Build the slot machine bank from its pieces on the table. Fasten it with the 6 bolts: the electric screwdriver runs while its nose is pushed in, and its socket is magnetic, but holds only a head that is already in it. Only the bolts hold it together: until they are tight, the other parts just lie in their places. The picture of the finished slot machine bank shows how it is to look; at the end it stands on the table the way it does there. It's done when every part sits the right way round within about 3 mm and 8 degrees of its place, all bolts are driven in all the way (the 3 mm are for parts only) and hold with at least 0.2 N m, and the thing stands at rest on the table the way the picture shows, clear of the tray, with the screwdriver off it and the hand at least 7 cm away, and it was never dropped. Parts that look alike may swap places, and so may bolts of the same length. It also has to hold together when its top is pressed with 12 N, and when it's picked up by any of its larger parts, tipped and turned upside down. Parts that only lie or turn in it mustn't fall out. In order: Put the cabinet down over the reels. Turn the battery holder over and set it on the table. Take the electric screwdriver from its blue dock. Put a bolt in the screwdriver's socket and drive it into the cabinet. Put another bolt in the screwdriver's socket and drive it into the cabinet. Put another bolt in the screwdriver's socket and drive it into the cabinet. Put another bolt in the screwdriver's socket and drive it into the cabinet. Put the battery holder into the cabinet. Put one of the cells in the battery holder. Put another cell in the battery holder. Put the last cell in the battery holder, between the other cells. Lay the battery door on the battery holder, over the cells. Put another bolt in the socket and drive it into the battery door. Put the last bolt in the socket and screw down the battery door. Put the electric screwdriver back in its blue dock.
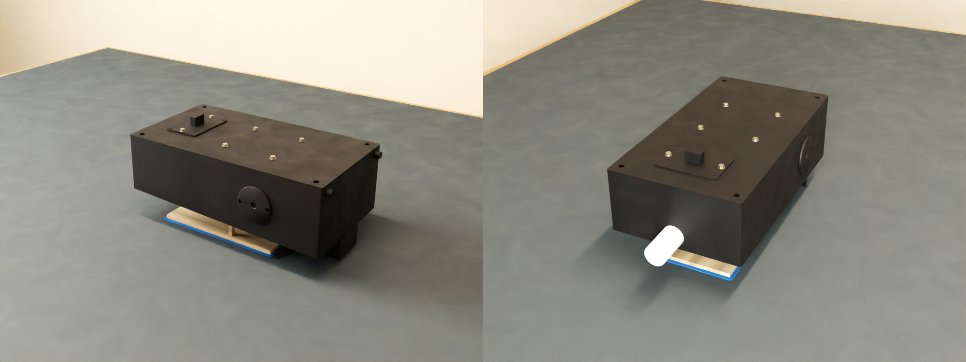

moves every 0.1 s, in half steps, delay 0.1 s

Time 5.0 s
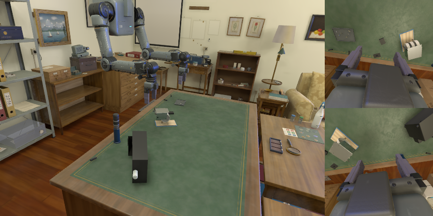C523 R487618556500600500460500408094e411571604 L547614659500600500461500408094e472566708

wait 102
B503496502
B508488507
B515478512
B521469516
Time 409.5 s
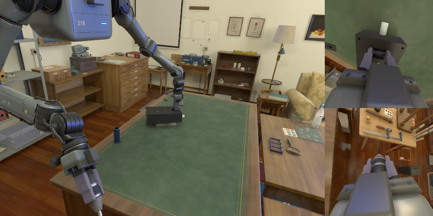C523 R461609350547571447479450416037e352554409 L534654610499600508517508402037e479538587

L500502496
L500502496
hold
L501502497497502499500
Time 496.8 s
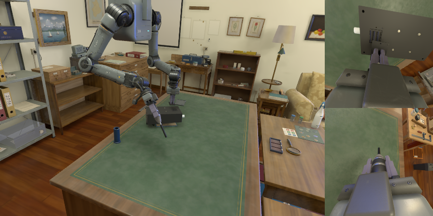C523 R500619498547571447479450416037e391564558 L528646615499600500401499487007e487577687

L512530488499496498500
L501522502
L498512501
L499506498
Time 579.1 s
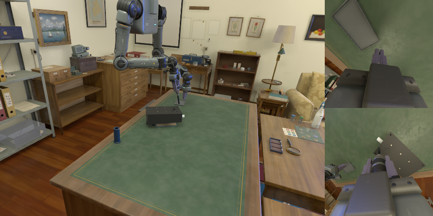C523 R536616615528596504453517413037e431565594 L562665699492600501557506418002e495565724

R501520552492450462500 L516442415494506522500
R497518554492450460500 L509444415493506520500
R495516554493452459500 L500448424495506519500
R490516552493454457500 L490462446497504512500
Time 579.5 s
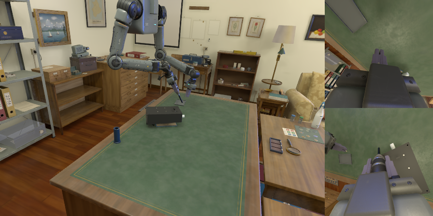C523 R535621627551585513495518402037e423563587 L564652680476597498552511415002e501566707

R486514554492454456500 L483480470498500505500
R482512555494456455500 L480494489
R482510555495458452500 L489496494
R482510554495462452500 L498496494
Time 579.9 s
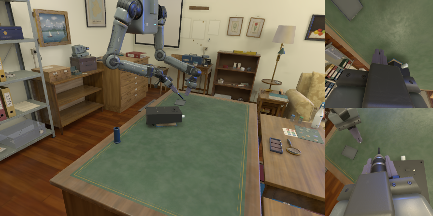C523 R532624639569566530533507406037e420561578 L561647673470595497550513415002e500566700

R481510552495466454500 L499498498
R484506539498476464500 L498500501
R490502522499484477500
R493500514499490487500
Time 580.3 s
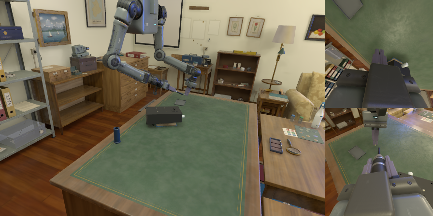C523 R528627649578543546555489417037e422561576 L560646672470595496550513415002e499566700

R496500506499496494500
R498500505500498496500 L500500500
R499500503
hold
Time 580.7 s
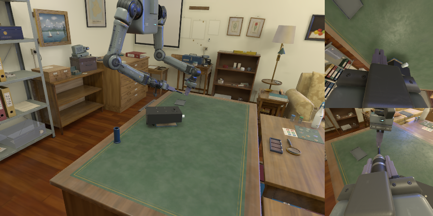C523 R527627652578538550558485420037e423561576 L560646672470595496550513415002e499566700

hold
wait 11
L497498499
L490492491499502503500
L481486486497502503500
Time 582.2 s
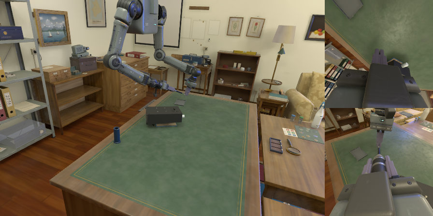C523 R527627652578537550558485420037e423561576 L560646672470595496550513415002e498566699

L478486485497500503500
L480490489
L487492490
L493492494
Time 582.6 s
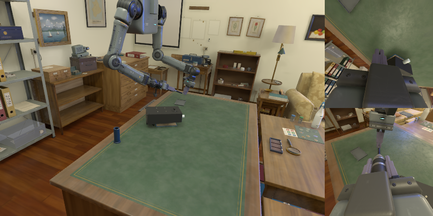C523 R527627652578537550558485420037e423561576 L556643669468595495550512414002e494565696

L494494496
L494496496498500501500
L493498494
L493498494
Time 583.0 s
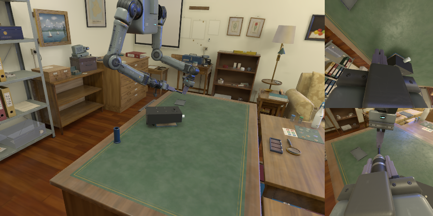C523 R527627652578537550558485420037e423561576 L555642668468595495550512414002e493565696

hold
L496498495
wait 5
L498500496
hold
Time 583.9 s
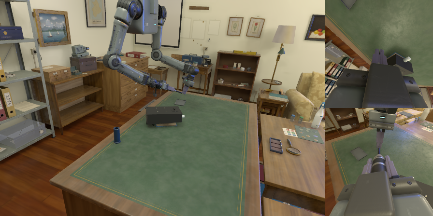C523 R526627651578537550558485420037e423561575 L554642668468595495550512414002e492565696

L501500497
L501502497
hold
L497502497
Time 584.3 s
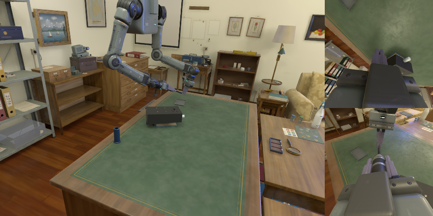C523 R527627651578538549558485420037e423561576 L554642668468595495550512414002e493565696

L497502497502502499500
hold
L499500498502500495500
L500498500505500491500
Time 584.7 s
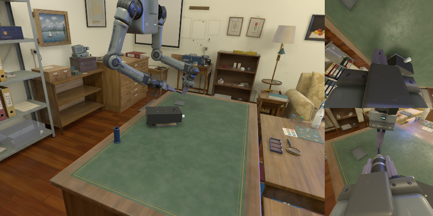C523 R527627651578538550558485420037e423561576 L554642668469595496549512414002e493565696

L500498500507502491500
R503498501498500496500 L499498498505502491500
R503498501490494491500 L498498496503500492500
R503498501481488486500 L497498497
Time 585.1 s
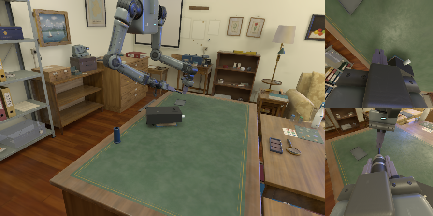C523 R527627651578538550559482421037e423561576 L554642668476597501549513414002e491566702

R503498503469484479500
R503500501460478472500
R503500501456474469500
R502500499453474468500 L498500496500502500500
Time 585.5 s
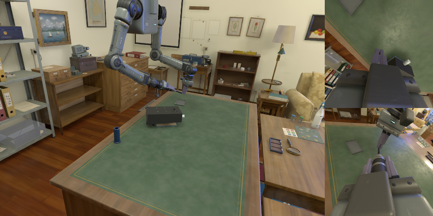C523 R527627652577538551563453438037e425561573 L554642668477597501550512414002e490566703

R501498502452474469500
R501498502452474469500 L497498499
R503500501453474468500
R503500501457476471500
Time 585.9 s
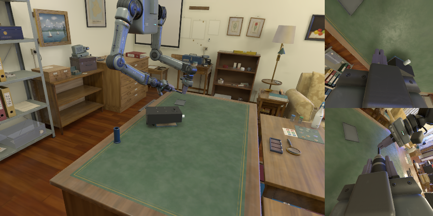C523 R526628651576539552557422474037e430560568 L554641667478598501549512414002e490566703

R503500501469482479500
R503500501484490489500
R501500502500500500500
R501500502512506508500
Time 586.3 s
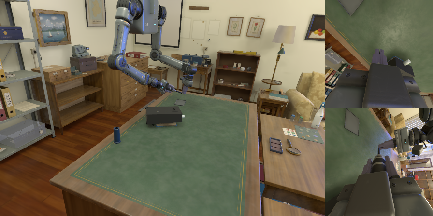C523 R527628651576539552549413495037e433560565 L554641667478598501549512414002e490566703

R503500501518510512500
R503498501518510512500 L498498496
R503498501518510512500
R503500501520510511500
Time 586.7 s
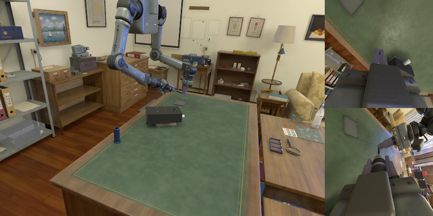C523 R526628651576539552555418481037e431560567 L554641667478598501549512414002e490566703

R503500501520510511500
R503500501518510512500
R503500501507504506500
R503500501494496496500
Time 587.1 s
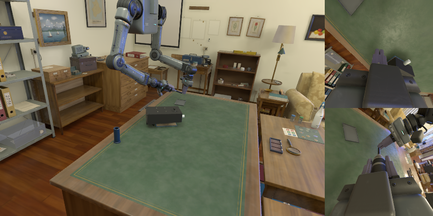C523 R526628651576538552559426467037e430560568 L554641667478598501549512414002e490566703

R503500501485492491500
R503500501484492489500
R503500501484492489500
R503500501485492491500
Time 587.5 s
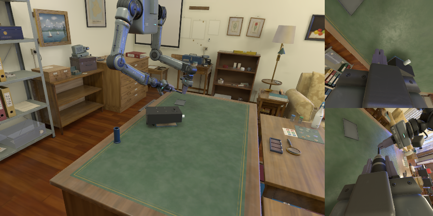C523 R526628651576538552555420479037e431560567 L554641667478598501549512414002e490566703

R503500501491494495500
R503500501497498497500
hold
hold
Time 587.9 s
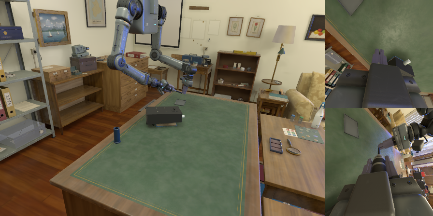C523 R526628651576539552553416485037e432560566 L554641667478598501549512414002e490566703

hold
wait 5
R503500501506504504500
R503500501516508511500
R503500501527514517500
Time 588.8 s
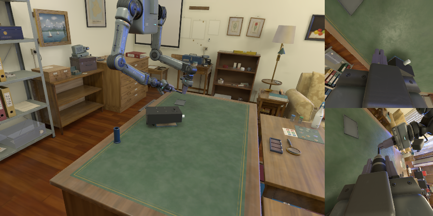C523 R526628651576539552554418481037e431560567 L554641667478598501549512414002e490566703

R503500501536520524500
R503498501542524528500
R503498501543524529500
R503498501534518523500
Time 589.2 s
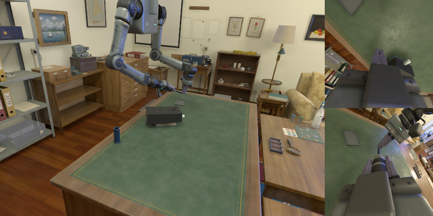C523 R526627651577538551562438452037e428560570 L554641667478598501549512414002e490566703

R503500501517510510500
R503500501503502501500
R503500501491494493500
R503500501484490489500
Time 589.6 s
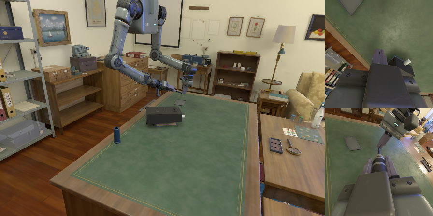C523 R526627652577538551563447443037e426560572 L554641667478598501549512414001e490566703

R503500501484490487500
R503500501482490488500
R503500501482490488500
R503500501482490488500
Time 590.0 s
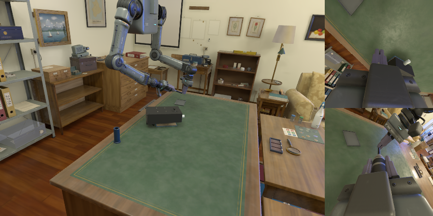C523 R527627651577538552562435456037e428560570 L554641667478598501549512414002e490566703

R503500501482490488500
hold
R503500501505502502500
R503500501514508507500
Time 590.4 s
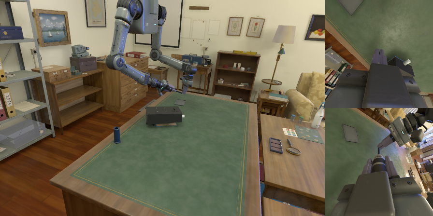C523 R527628651576538552560427466037e429560569 L554641667478598501549512414001e490566703

R501500502516510511500
R501498502516510513500
R503498501517508510500
R502500499511506506500
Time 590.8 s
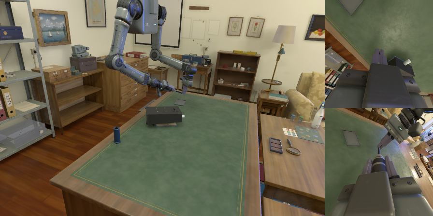C523 R526627651577538551562437453037e428560570 L554641667478597501549512414002e490566703

R503498501505502502500
hold
hold
L499500498
hold
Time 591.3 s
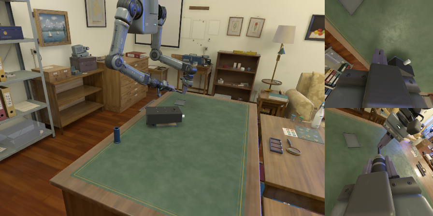C523 R527627651577538551563440450037e427560571 L554641667478597501549512414002e490566703

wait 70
L503502501
L506504504
L511506506498498501500
L515508509499498503500
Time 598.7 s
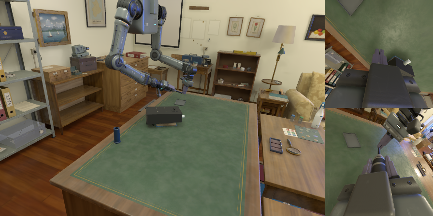C523 R527628652577538551563440450037e428561571 L555642668477597501549512414002e491566703

R497498499 L518514512498498505500
R499500498503502501500 L520516515497498508500
R500500500506504504500 L517514514497498508500
R500500500509506507500 L513510510496498506500
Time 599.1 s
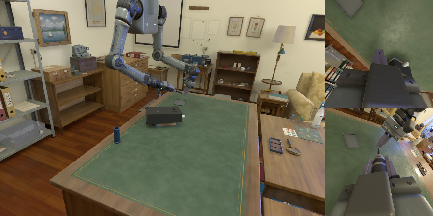C523 R527627651577537551563441449037e427560571 L559645671472596498550513414002e495566701

R500500500516508511500 L507506506
R500498500521510513500 L505502502
R500498500522512515500 L503502503
R500498500523512514500
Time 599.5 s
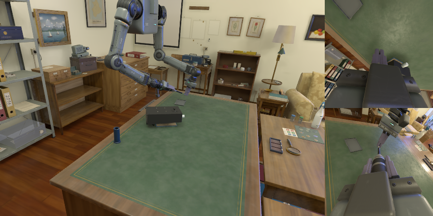C523 R527627652577538551563454438037e426561572 L560646672470595497550513414002e498566700

R500498500523512514500
R501498497522512515500
R502498499521512513500
R500500500518510512500
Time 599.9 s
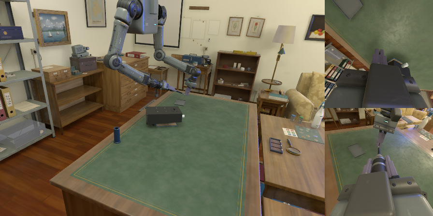C523 R527627652578537550561473425037e424561575 L560646672471595497550513414002e499566700

R500500500515508509500
R500498500509504505500 L500500500
hold
hold
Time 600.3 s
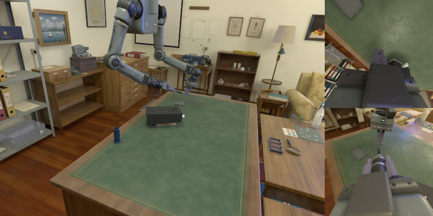C523 R527627652578537550558484421037e422561577 L560646672471596497550513414002e498566700

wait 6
R500498500502502499500
hold
R500498500500500500500
hold
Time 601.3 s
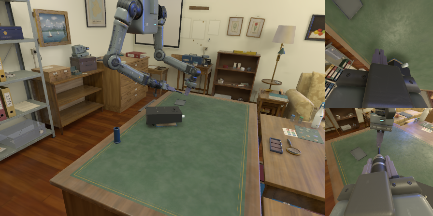C523 R527627652579537549558484420037e422561577 L560646672471595497550513414002e498566700

hold
hold
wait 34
L499498498499500503500
L491492493
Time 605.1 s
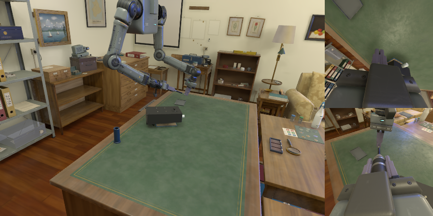C523 R527627652578537550558484420037e422561577 L560646672471596497550513414002e498566700

L483486486497502503500
L478486485497502503500
L484488487e492498486
L490492491498500501500
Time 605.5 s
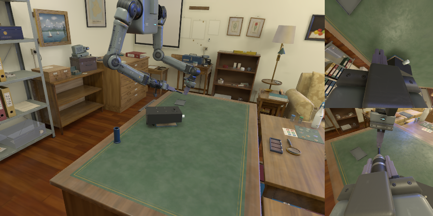C523 R527627652578537549558484420037e422561577 L557644670468595495549512414002e496565697

L493494494
L494496496
L494496496
L494496496
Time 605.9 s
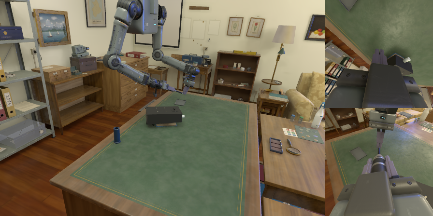C523 R527627652578537550558484420037e422561577 L555642668468595495549512414002e494565695

L494498496
hold
hold
hold
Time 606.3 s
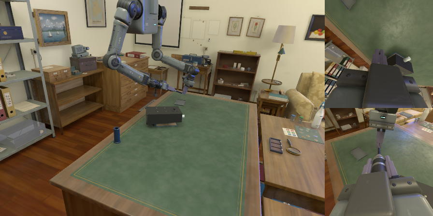C523 R527627652578537550558484420037e422561576 L554642668468595495549512414002e493565695

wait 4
L499502498
hold
L497502499
L497502499501500497500
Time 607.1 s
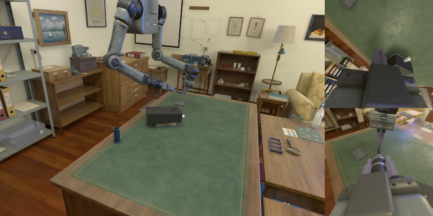C523 R527627652579537550558484420037e422561577 L554642668468595495549512414002e494565695

L497500499504502494500
L500498500507502491500
L499496498507502491500
L499496498505502491500
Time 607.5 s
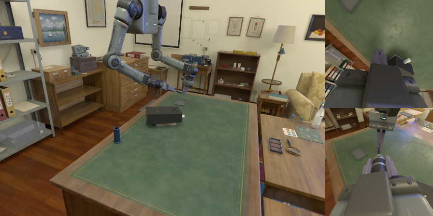C523 R527627651578538550558484420037e422561576 L554642667474596499549512414002e492566699

L498498496502502495500
R503500501494496496500 L498498496501500497500
R503500503484492489500
R502500504475486482500 L497498499
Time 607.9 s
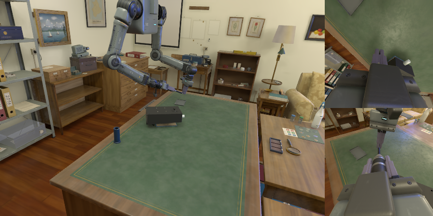C523 R527627651578537550559479422037e422561576 L554642667478597501549512414002e491566703

R502498504464480476500
R503498501455476471500 L497498497
R503500501452474469500
R503502501451472467500e530498474 L497498497
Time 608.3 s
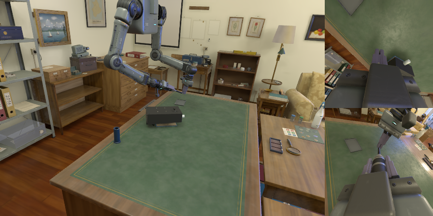C523 R526627651578538551563448442037e425560573 L554641667478597501549512414002e491566703

R503500501451472467500
R502500499452474469500
R501500502455476471500
R503500501464480476500
